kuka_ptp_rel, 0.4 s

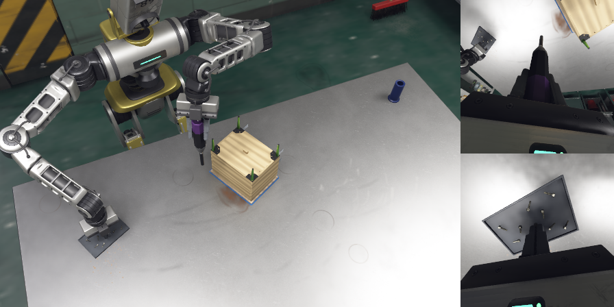R joints 81 66 -107 94 -96 65 -153, 422 -373 775, 0 0 -100, -4 100 0, 2. L joints 113 16 -83 84 102 -90 33, 467 -14 1135, 24 -19 -95, 62 79 0, 34. Torso joints 381. Base. Camera 1176 -326 2148, -49 29 -82, 52 85 -1

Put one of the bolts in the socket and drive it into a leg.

R: PTP_REL {A1 2.09, A2 0.79, A3 1.17, A4 1.12, A5 1.80, A6 3.46, A7 -0.05}
R: GRIP(0.1)
L: PTP_REL {A1 0.06, A2 -0.19, A3 0.06, A4 -0.34, A5 0.02, A6 -0.08, A7 -0.12}
L: GRIP(23.6)
